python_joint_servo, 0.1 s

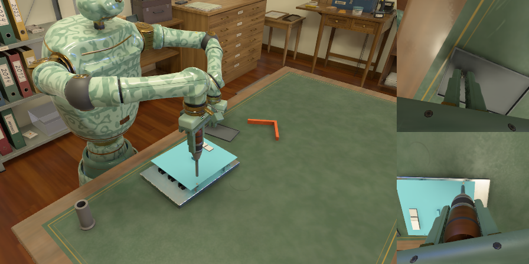R joints 113 23 -99 69 -114 109 10, 616 -152 210, 1 0 -100, 0 -100 0, 38. L joints 90 51 -99 110 -130 90 134, 466 234 22, 0 0 -100, 99 15 0, 9. Torso joints 241. Base. Camera 1012 -789 775, -43 70 -57, 86 52 -1
right.servo_j([1.980, 0.401, -1.720, 1.202, -1.991, 1.897, 0.179])
right.gripper.move(0.038)
left.servo_j([1.578, 0.884, -1.736, 1.923, -2.272, 1.566, 2.338])
left.gripper.move(0.009)
torso.move(0.241)
base.move(0.000, 0.000, 0.000)

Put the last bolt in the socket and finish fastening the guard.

right.servo_j([1.982, 0.401, -1.719, 1.205, -1.991, 1.899, 0.180])
right.gripper.move(0.028)
left.servo_j([1.594, 0.890, -1.729, 1.936, -2.265, 1.586, 2.332])
left.gripper.move(0.023)
